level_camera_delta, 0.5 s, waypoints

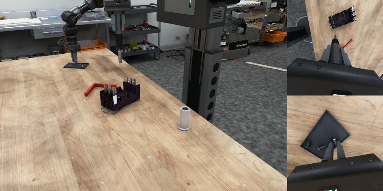R -478 512 1584, 0 100 0, -77 0 64, 12. L -115 203 1099, 0 100 0, -96 0 -28, 29. Base. Camera 540, 0 44 90, 100 1 0

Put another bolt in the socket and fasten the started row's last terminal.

R500510500499500499500 L500499499501501500471 B500500500
